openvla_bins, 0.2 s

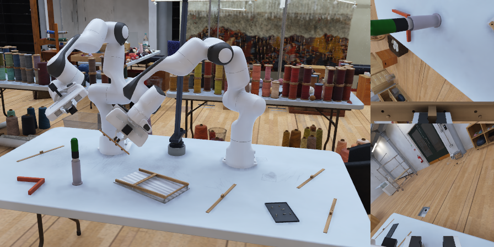R -485 -64 1617, 47 39 -79, -77 62 -15, 22. L -296 67 1670, -67 75 1, 73 65 23, 7. Camera 808, 2 -95 -30

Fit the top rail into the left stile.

100 113 112 129 116 151 70 129 132 135 114 150 120 0
